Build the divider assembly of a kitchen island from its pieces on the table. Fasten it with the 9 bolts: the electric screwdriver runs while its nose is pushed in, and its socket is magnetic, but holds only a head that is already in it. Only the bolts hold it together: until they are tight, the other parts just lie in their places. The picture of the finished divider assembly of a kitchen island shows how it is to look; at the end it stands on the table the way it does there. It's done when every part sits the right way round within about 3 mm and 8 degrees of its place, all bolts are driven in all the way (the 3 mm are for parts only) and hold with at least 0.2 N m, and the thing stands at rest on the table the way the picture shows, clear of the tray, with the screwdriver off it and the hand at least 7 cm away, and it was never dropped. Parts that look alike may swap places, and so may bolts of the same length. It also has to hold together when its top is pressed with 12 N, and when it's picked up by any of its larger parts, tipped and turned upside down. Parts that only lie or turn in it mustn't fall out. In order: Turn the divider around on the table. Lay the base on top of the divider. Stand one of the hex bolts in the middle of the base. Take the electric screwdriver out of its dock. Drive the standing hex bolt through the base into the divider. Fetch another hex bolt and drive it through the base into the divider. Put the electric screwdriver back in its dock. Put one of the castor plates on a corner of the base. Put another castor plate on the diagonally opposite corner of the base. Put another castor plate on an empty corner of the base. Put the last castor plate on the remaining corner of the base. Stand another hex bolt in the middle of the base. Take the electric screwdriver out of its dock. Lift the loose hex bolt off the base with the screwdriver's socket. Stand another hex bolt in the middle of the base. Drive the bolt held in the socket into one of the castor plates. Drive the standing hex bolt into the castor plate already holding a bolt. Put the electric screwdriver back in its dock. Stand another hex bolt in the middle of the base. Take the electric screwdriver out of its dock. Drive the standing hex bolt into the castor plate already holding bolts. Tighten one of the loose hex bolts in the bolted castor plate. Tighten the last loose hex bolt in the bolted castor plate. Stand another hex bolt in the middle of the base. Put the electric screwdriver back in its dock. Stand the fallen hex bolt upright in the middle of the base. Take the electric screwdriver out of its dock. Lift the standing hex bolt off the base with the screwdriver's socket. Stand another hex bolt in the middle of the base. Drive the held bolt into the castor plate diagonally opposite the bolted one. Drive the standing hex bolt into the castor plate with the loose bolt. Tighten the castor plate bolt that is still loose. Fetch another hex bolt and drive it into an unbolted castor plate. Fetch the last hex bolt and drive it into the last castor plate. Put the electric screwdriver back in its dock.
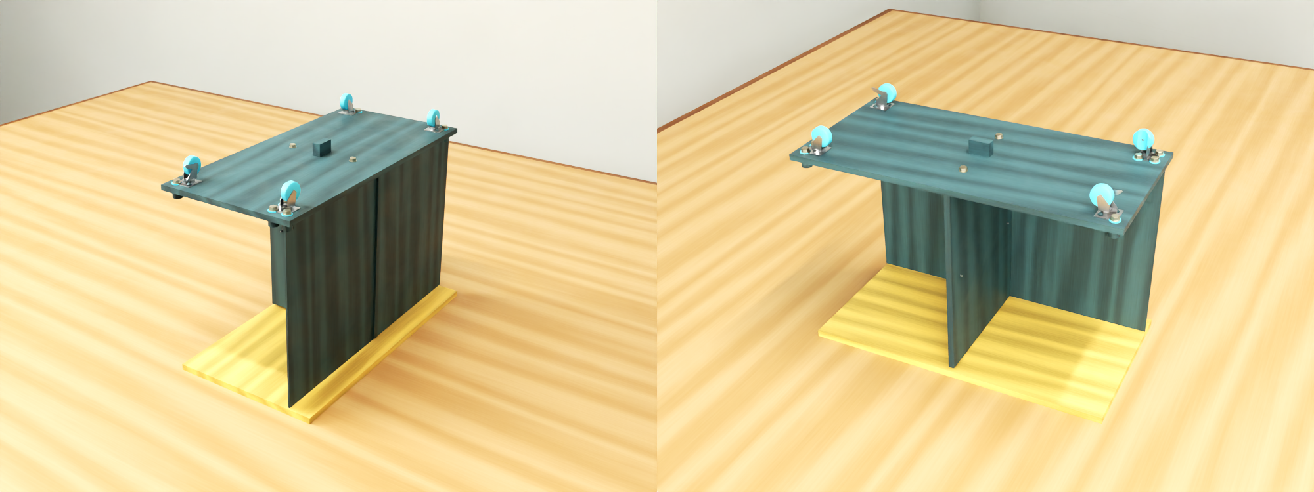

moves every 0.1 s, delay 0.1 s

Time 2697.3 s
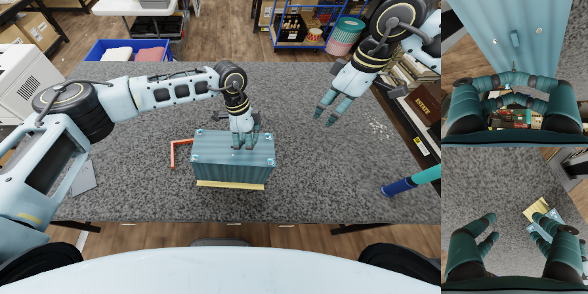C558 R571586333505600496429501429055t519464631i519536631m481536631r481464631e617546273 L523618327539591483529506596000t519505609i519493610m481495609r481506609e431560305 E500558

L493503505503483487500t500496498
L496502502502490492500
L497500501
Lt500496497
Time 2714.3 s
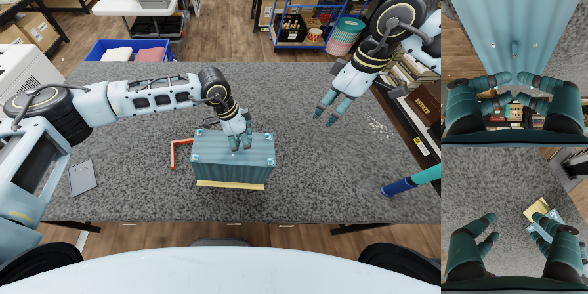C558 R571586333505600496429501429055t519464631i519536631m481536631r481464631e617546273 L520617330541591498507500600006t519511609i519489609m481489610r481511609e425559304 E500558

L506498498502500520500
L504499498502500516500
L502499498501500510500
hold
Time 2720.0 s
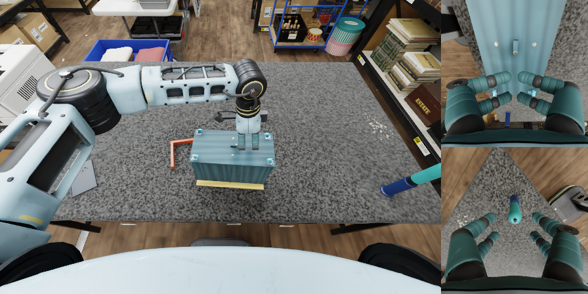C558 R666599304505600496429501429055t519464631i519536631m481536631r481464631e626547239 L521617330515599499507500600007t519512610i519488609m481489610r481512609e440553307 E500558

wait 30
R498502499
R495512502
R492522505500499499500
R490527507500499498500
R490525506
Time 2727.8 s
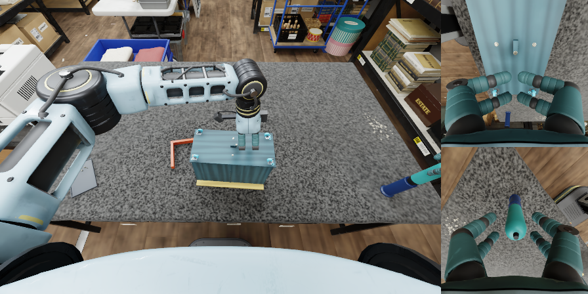C558 R663620307506600496430502428055t519464631i519535631m481536631r481464631e626549242 L521617330515599499507500600007t519512609i519488609m481489610r481512609e440553307 E500558

R498525498t500519496i500473492m500473493r500527493
R498519498500500499500t500529491i500460483m500460483r500539483
R498512498t500527491i500465483m500465483r500535483
Rt500492504i500514505m500514505r500488505
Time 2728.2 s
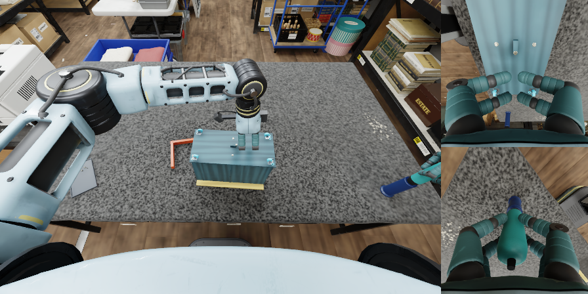C558 R663628307507600496430502429012t519484627i519512626m481511625r481486626e626550244 L521617330515599499507500600007t519512610i519488609m481489610r481512609e440553307 E500558

Rt500487505i500518506m500520507r500484506 L500500499
Rt499486505i500521506m500523507r500482506
R501502499i500512503m500513503r500488503
Rt500499500i500501500m500502500r500498500
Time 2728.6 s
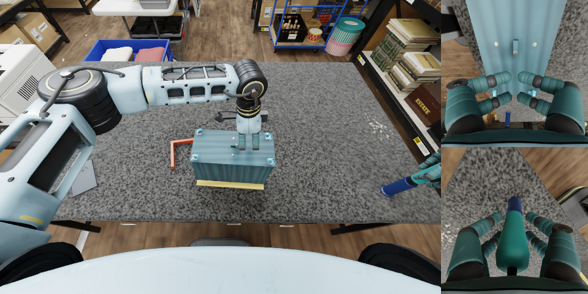C558 R663630306507600496430502429040t519472632i519528632m481528632r481472632e625551244 L521617329515599499507500600007t519512610i519488609m481489610r481512609e440553306 E500558

Rt500503499m500497499r500503499
Ri500496499m500496499
R499499499
hold
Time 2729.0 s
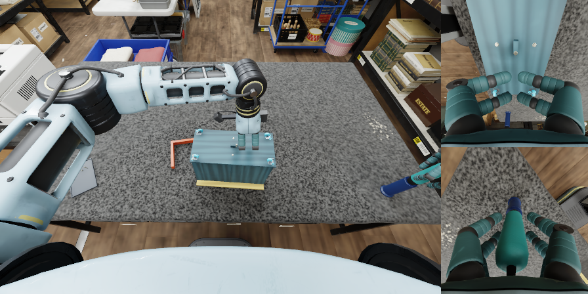C558 R663630306507600496430502429038t519473631i519527631m481527631r481473631e626551244 L521617330515599499507499600007t519512610i519488609m481489610r481512609e440553307 E500558

R499501499
R498501499
R498501499
R498501499
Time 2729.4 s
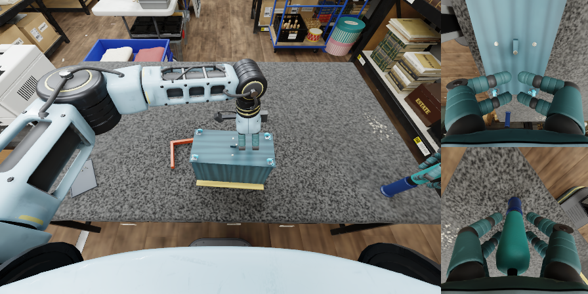C558 R663630306507600496430502429037t518474631i519527631m481527631r481473631e626551244 L521617329515599499507500600007t519512610i519488609m481489610r481512609e440553306 E500558

R499501499
R499502499
R499502499
R499502499
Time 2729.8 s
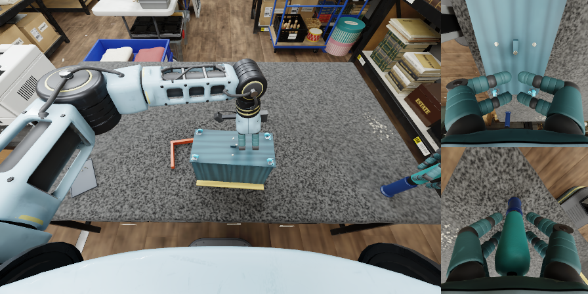C558 R663631306507600496430502429037t518474631i519527631m481527631r481473631e626551244 L521617329515599499507500600007t519512610i519488609m481489610r481512609e440553306 E500558

R499502499
hold
R499501499
R499502499
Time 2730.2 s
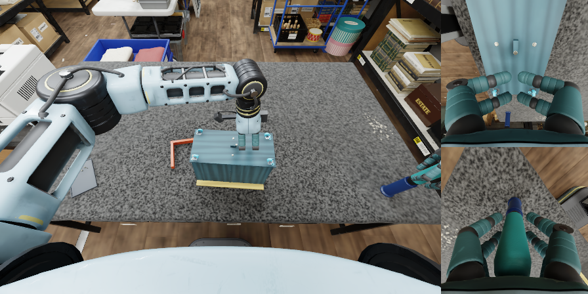C558 R663632306507600496430502429037t518474631i519527631m481527631r481473631e626551245 L521617329515599499507500600007t519512609i519488609m481489610r481512609e440553307 E500558

hold
R498502499
R499502499
R499499499
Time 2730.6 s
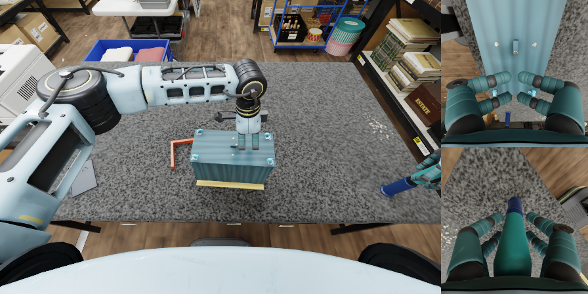C558 R663633306507600496430502429037t518474631i519527631m481527631r481473631e626551245 L521617330515599499507500600007t519512609i519488609m481489610r481512609e440553307 E500558

hold
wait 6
R499500499
R498501499
hold
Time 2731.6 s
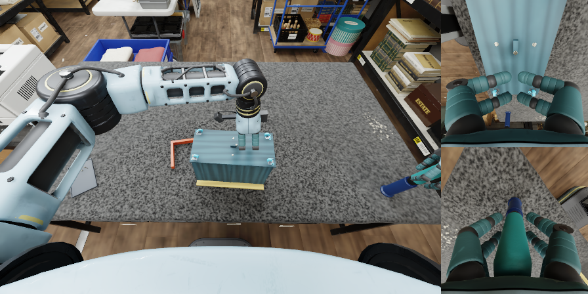C558 R663633306507600496430502429037t518474631i519527631m481527631r481473631e626551245 L521617329515599499507500600007t519512609i519488609m481489610r481512609e440553307 E500558

hold
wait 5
Rt500505500i500495500m500495500r500505500
hold
Rt500505500i500495500m500495500r500505500
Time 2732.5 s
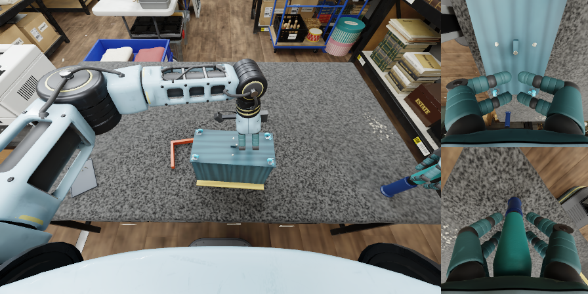C558 R663633306507600496430502429035t518474631i519526631m481526631r481474631e626551245 L521617330515599499507500600007t519512610i519488609m481489610r481512609e440553307 E500558

Rt500505500i500495500m500495500r500505500
Rt500502499i500497499m500497499r500503499
Rt500509497i500487496m500486496r500514496
Rt500516494i500477491m500476490r500523490
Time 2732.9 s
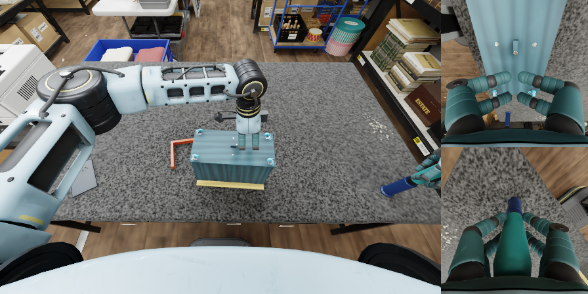C558 R663633306507600496430502429023t518481631i519520631m481520631r481480631e626551245 L521617330515599499507500600007t519512610i519488609m481489610r481512609e440553307 E500558

Rt500516494i500477490m500476490r500523490
Rt500521490i500471483m500473484r500529483
Rt500524487i500467479m500470480r500533479
Rt500525487i500466478m500469480r500533479
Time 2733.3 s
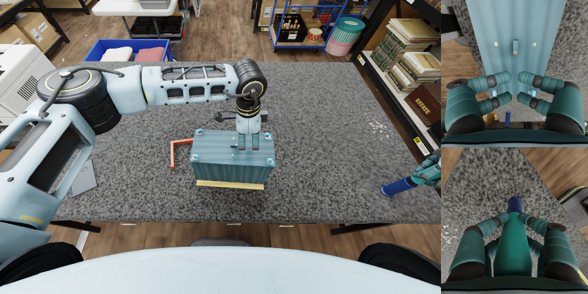C558 R663633306507600496430502429012t519485629i519514629m481510628r481488629e626551245 L521617329515599499507500600007t519512610i519488609m481489610r481512609e440553307 E500558

Ri500466478
Rm500471481
hold
Rt498524487i500465477
hold
hold
Rr500530480
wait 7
Rm501472482r501530480
Ri501465477m501472482r501530480
R499493499i501465477m501472482r501530480 L494496499
R498481500i501465477m501472482r501530480 L484491500
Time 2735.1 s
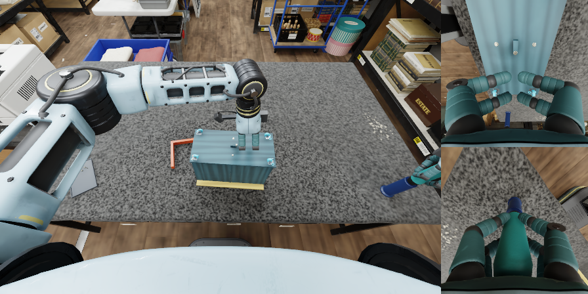C558 R663633306507600496430502428011t519486629i519513629m481509628r481489628e626551245 L521617329515599499507500600007t519512610i519488609m481489610r481512609e440553306 E500558

R498465500i501465477m501472482r501530480 L470483500
R496450501i501465477r501530480 L456475501
R496443500i501465477r501530480 L447469501
R496440500i501465477r501530480 L444466503
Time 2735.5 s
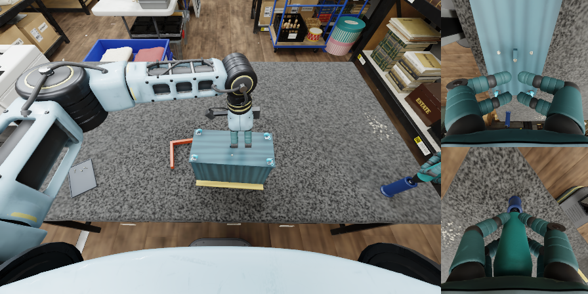C558 R662625307507600496430502429011t519486629i519513629m481509628r481489628e625549242 L514613330515599500507499600007t519512609i519488609m481489610r481512609e432551306 E500558

R496441500i501465477r501530480 L443468504
R495443501i501465477m501472482r501530481 L443473504
R488445502i501465477m501472482r501530481 L442482504
R478447504i501465477m501472482r501530481 L440490502499500499500
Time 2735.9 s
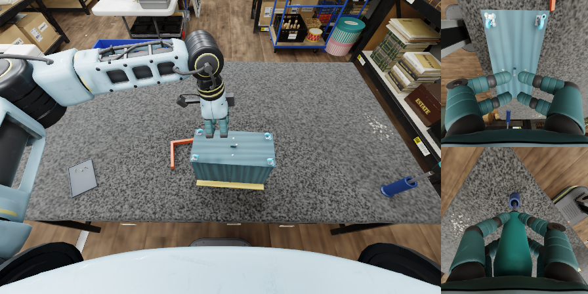C558 R662607307507600496430502429011t519486629i519513629m481509628r481490628e626547239 L497603331516599500507499600007t519512609i519488609m481489610r481512609e417547303 E500558

R464452505i501465477m501472482r501530481 L438499501499500498500
R452457507i501465477m501472482r501529481 L436507500500500497500
R443461508i501465477m501473482r501529481 L436514501500500497500
R438463508i501465477m501473482r501529481 L437518502500500497500
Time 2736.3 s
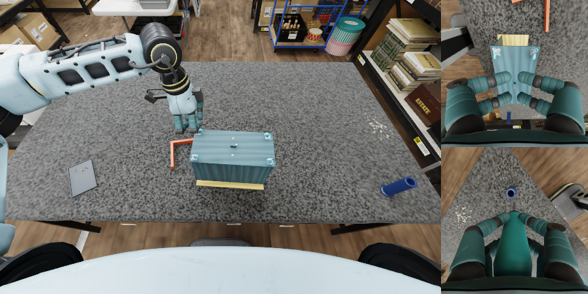C558 R653592309508600496430502429011t519486629i519513629m481509628r481490629e626546238 L478602332518598500507499600007t519512609i519488609m481489610r481512609e401547295 E500558

R436464508i501465477m501473482r501529481 L445519502
R436466509i501465476m501473482r501529480 L456517502500500498500
R437470509i501465476m501473482r501529480 L469513501
R437475510i501465477m501473483r501529481 L482507500
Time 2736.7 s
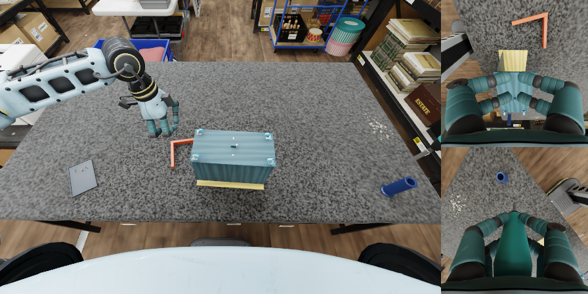C558 R634581312508600496430503429011t519486629i519513629m481509628r481490629e626545238 L461607333521598500507499600007t519512609i519488609m481489610r481512609e390550285 E500558

R438481509i501465477m501473483r501529481
R438487509i501465477m501473483r501529481 L496500499500500500500
R439493508500500502500i501465477m501473483r501529481 L498500499
R439497507i501465477m501473483r501529481
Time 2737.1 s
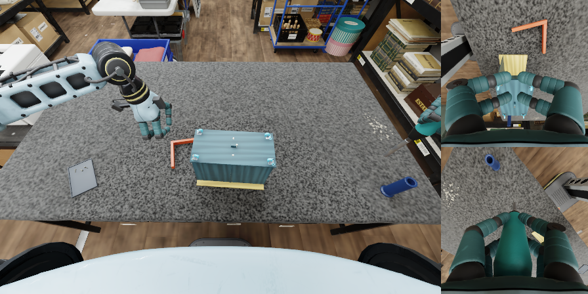C558 R615574315508600496430503429011t520486629i519513629m481508628r481490629e626546245 L457609333521598500507499600007t519512609i519488609m481489610r481512609e387551282 E500558

R439499507i501465477m502473483r501529481e495501528
R439500507i501465476m502473482r502529481
R439501508i501465476m502473482r502529481
R439502509i502465477m502473483r502529481e489503538
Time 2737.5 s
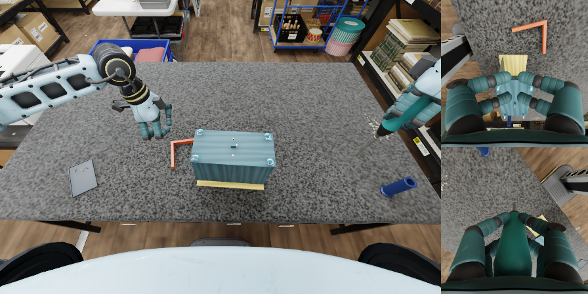C558 R596575318507600496430502429011t520486629i519513629m481508628r481491629e625547253 L457610333522598499507499600007t519512609i519488609m481489610r481512609e387551282 E500558

R439502510i502465476m502473482r502529481
R439500510i502465476m502473482r502529481
R439500509i502465476m502473482r502529481e480500542
R439500509500501502500i502465476m502473482r502529481e478494540 Le501502501
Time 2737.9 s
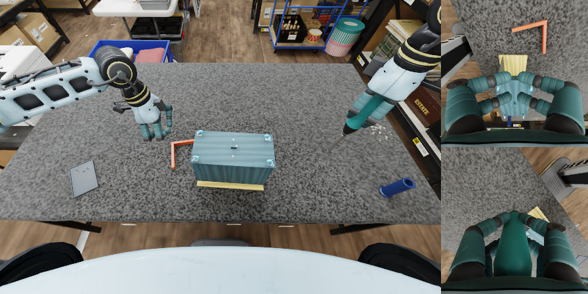C558 R578577321507600496430502429010t520487629i519513629m481508628r481491629e621550265 L457611333521598500507499600007t519512609i519488609m481489610r481512609e387552282 E500558

R439500509t499523488i500466478m500471479r500530479e477488538
R441501508e475486537 Le500506501
R442500508501500501500
R442500508t498522488e469487535
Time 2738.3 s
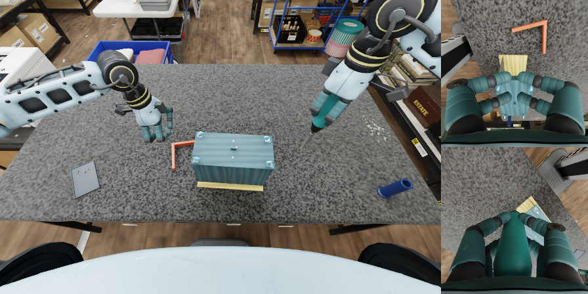C558 R559580324506600496429501429009t521487629i519513629m481508628r481491629e614549278 L457614333522598500507499600007t519512609i519488609m481489610r481512609e388553282 E500558

R442499509e466485534 Le500502501
R441500508
R441501508
R441502508
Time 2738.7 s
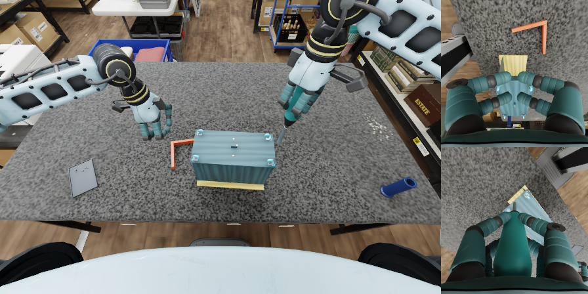C558 R541577328506600496429502429009t521488629i519513629m481508628r481491629e604542289 L457610333522598500507499600007t519512609i519488609m481489610r481512609e388551282 E500558

R446502508
R454501506
R467500504501500502500
R481499502
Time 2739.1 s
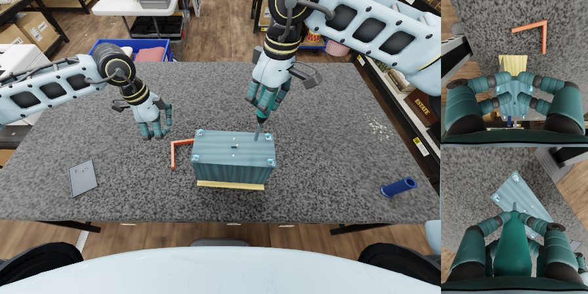C558 R524578330506600496429502429009t521488629i519513629m481508628r481491628e591540298 L457610333522598500507499600007t519512609i519488609m481489610r481512609e388551282 E500558

R492499500
hold
hold
hold
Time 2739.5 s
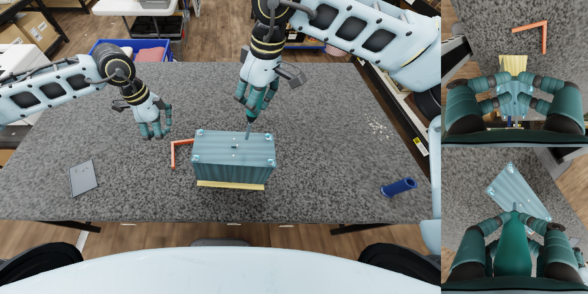C558 R519578331505600497429501429009t521488629i519513629m481508628r481491628e587540299 L457610333522598500507499600007t519512609i519488609m481489610r481512609e388551282 E500558

hold
hold
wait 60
R499500499
R494504499500500499500
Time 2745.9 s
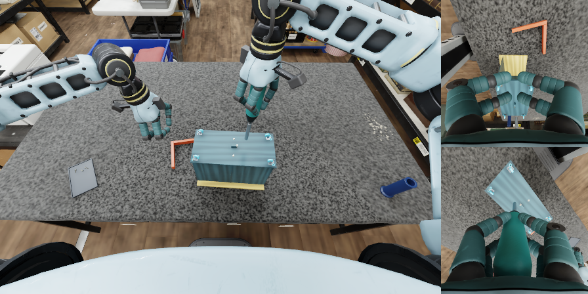C558 R519578331504600497429501429009t521488629i519513629m481508628r481491628e587540299 L457610333522598500507499600007t519512609i519488609m481489610r481512609e388551282 E500558

R490508499
R488509500501500499500
R489508500
R493505499
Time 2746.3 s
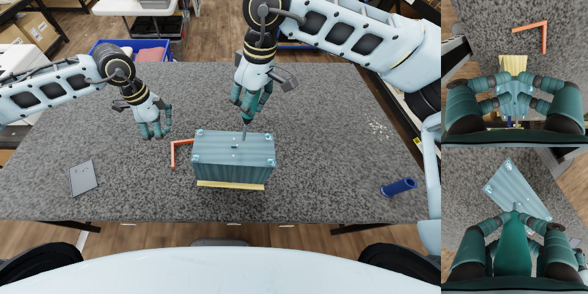C558 R516580332505600497429502430009t521488629i519513629m481508628r481491628e585541301 L457610333522598500507499600007t519512609i519488609m481489610r481512609e388551282 E500558

hold
hold
hold
hold
hold
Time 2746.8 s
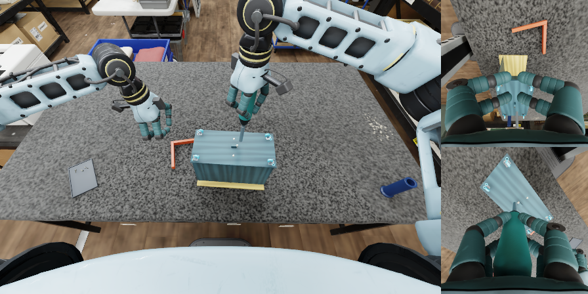C558 R514582332505600498429502429009t521488629i519513629m481508628r481491628e584541301 L457610333522598500507499600007t519512609i519488609m481489610r481512609e388551282 E500558

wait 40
R500499498
R497500495
R493502492
R493504492501500500500
R495505494
R498503496
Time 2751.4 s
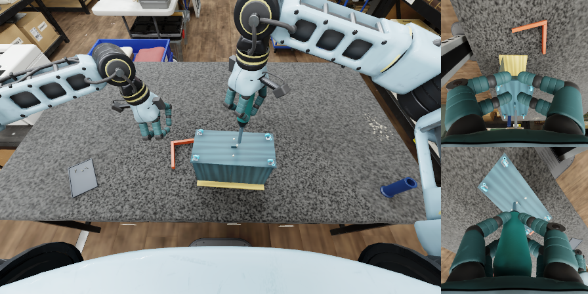C558 R513583330506600498429502429009t521488629i519513629m481508628r481491628e583541301 L457610333522598500507499600007t519512609i519488609m481489610r481512609e388551282 E500558

R499501497500500500500
R500499498
hold
hold
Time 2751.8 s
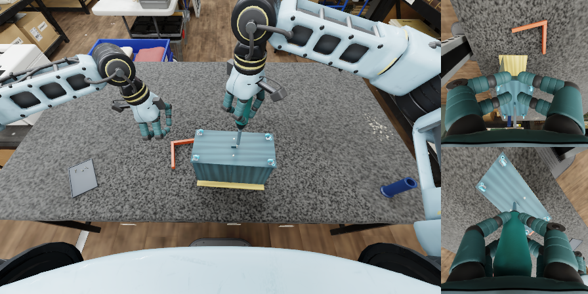C558 R512584330506600498429503429009t521488629i519513629m481508628r481491628e583542302 L457610333522598500507499600007t519512609i519488609m481489610r481512609e388551282 E500558

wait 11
R501499498
hold
R501500498
hold
hold
hold
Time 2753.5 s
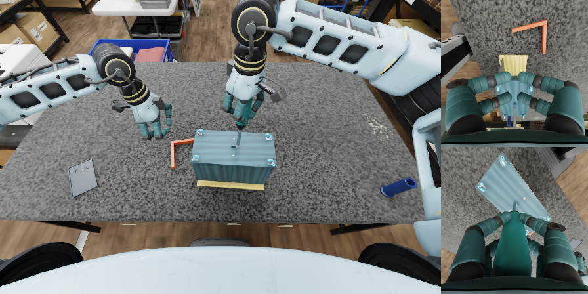C558 R512584329506600498429503429009t521488629i519513629m481508628r481491628e583542302 L457610333522598500507499600007t519512609i519488609m481489610r481512609e388551282 E500558

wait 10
R501499499
hold
R501500499
hold
hold
hold
hold
hold
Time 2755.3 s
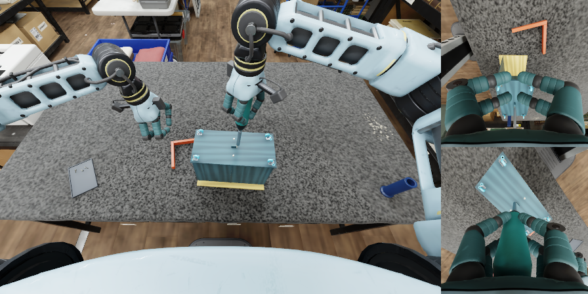C558 R512585330506600498429503429009t521488629i519513629m481508628r481491628e583542302 L457610333522598500507499600007t519512609i519488609m481489610r481512609e388551282 E500558

hold
hold
hold
hold
hold
hold
hold
hold
hold
hold
R501499498
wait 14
R500497498
hold
hold
Rm500472480
R500498499
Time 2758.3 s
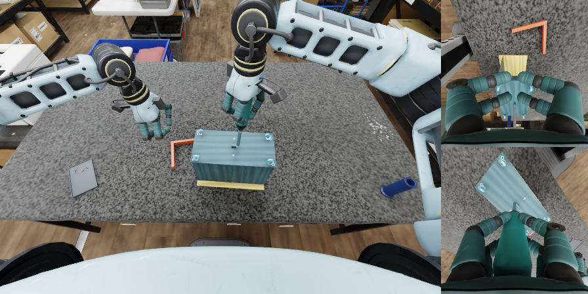C558 R512585329506600498429503429009t521488629i519513629m481508628r481491628e583542302 L457610333522598500507499600007t519512609i519488609m481489610r481512609e388551282 E500558

R499498499
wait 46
R501499499
hold
hold
hold
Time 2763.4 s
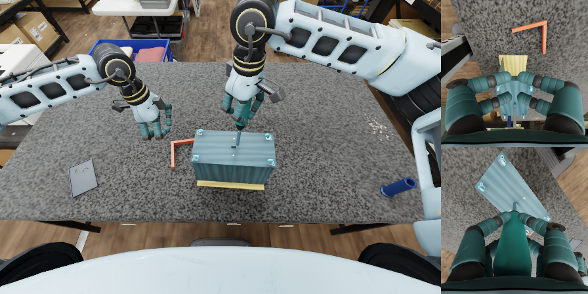C558 R512585330506600498429503429009t521488629i519513629m481508628r481491628e583542302 L457610333522598500507499600007t519512609i519488609m481489610r481512609e388551282 E500558

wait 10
R500499498
R500500498
hold
hold
hold
hold
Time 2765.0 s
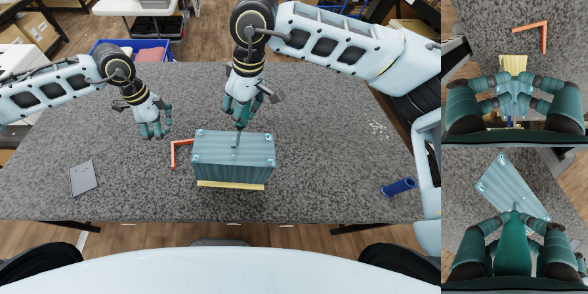C558 R512585329506600498429503429009t521488629i519513629m481508628r481491628e583542302 L457610333522598500507499600007t519512609i519488609m481489610r481512609e388551282 E500558

hold
hold
hold
hold
hold
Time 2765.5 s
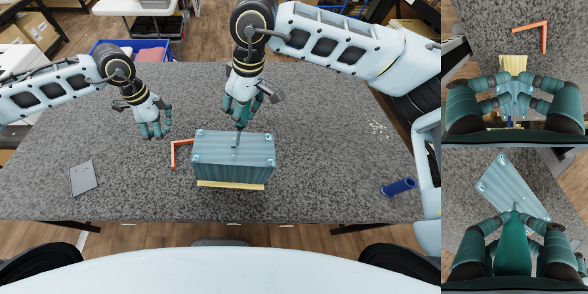C558 R512585329506600498429503429009t521488629i519513629m481508628r481491628e583542302 L457610333522598500507499600007t519512609i519488609m481489610r481512609e388551282 E500558

hold
hold
hold
hold
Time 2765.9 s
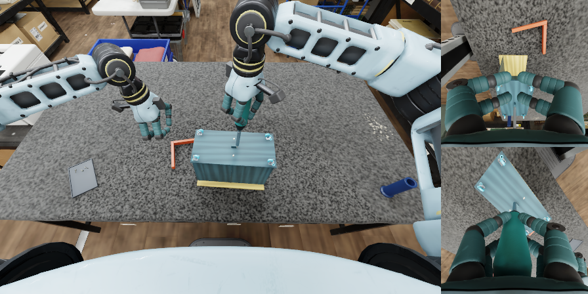C558 R512585329506600498429503429009t521488629i519513629m481508628r481491628e583542302 L457610333522598500507499600007t519512609i519488609m481489610r481512609e388551282 E500558

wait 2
R500499498
hold
R499499498
R499499499
R499499499
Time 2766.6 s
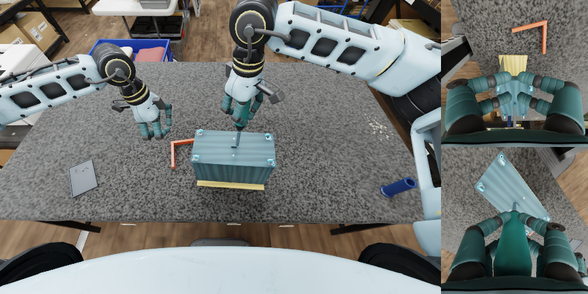C558 R511585329506600498429503429009t521488629i519513629m481508628r481491628e582542302 L457610333522598500507499600007t519512609i519488609m481489610r481512609e388551282 E500558

R499500499
hold
R500501499
R500503499
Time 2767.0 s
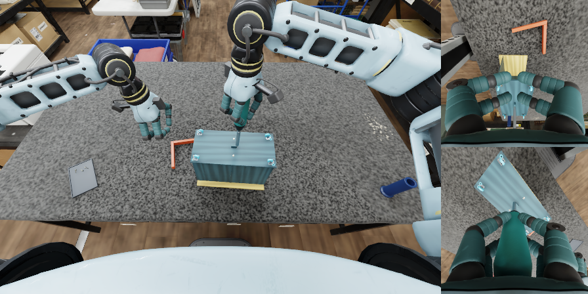C558 R511585329506600498429503429009t521488629i519513629m481508628r481491628e582542302 L457610333522598500507499600007t519512609i519488609m481489610r481512609e388551282 E500558

R501504499
R501505499
R501505499
hold
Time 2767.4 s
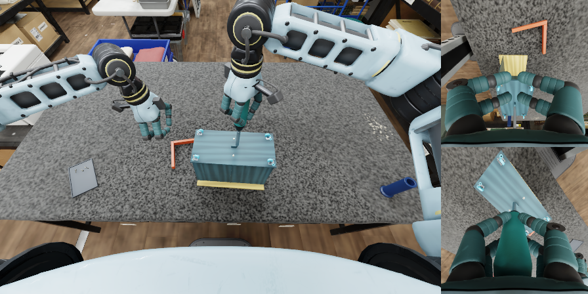C558 R511586330506600498429503429009t521488629i519513629m481508628r481491628e582543302 L457610333522598500507499600007t519512609i519488609m481489610r481512609e388551282 E500558

hold
hold
hold
hold
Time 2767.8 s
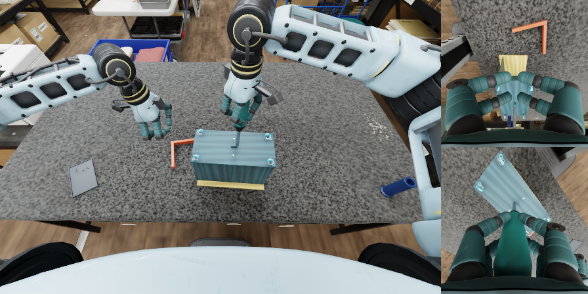C558 R511586330506600498429503429009t521488629i519513629m481508628r481491628e582543302 L457610333522598500507499600007t519512609i519488609m481489610r481512609e388551283 E500558

hold
hold
hold
hold
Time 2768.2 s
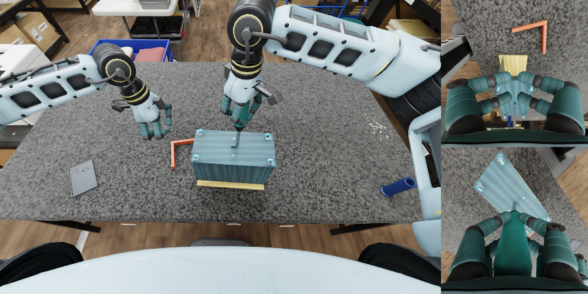C558 R511586330506600498429503429009t521488629i519513629m481508628r481491628e582543302 L457610333522598500507499600007t519512609i519488609m481489610r481512609e388551283 E500558

hold
hold
hold
hold
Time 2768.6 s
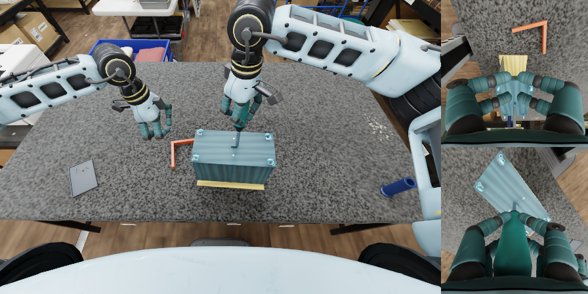C558 R511586330506600498429503429009t521488629i519513629m481508628r481491628e582543302 L457610333522598500507499600007t519512609i519488609m481489610r481512609e388551283 E500558

R501500499
R502499499
R502497499
R502497499
